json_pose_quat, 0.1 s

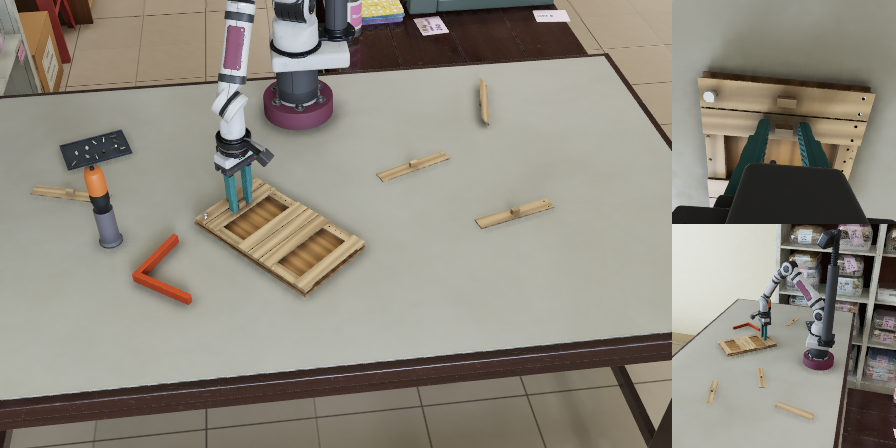R 365 -152 32, 0 0 -100, -67 75 0, 30. Camera 1654 -99 1130, -73 8 -67, 12 99 -1
{"arm": {"position": [0.365, -0.152, 0.032], "rotation": [0.001, -0.356, 0.934, -0.001], "gripper": 0.030}}

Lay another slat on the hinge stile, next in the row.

{"arm": {"position": [0.365, -0.152, 0.035], "rotation": [0.002, -0.357, 0.934, -0.001]}}
